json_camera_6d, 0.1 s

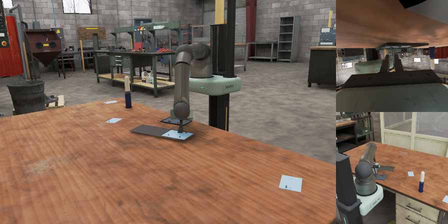R 74 25 1478, 6 14 99, -100 2 6, 13. Base. Camera 1209, -3 -97 -26
{"arm": {"position": [0.074, 0.025, 1.478], "rotation": [0.013, 0.991, -0.137, -0.998, 0.021, 0.058], "gripper": 0.013}, "base": [0.000, 0.000, 0.000]}

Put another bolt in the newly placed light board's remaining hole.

{"arm": {"position": [0.074, 0.032, 1.481], "rotation": [0.010, 0.992, -0.128, -0.998, 0.018, 0.057], "gripper": 0.013}, "base": [0.000, 0.000, 0.000]}
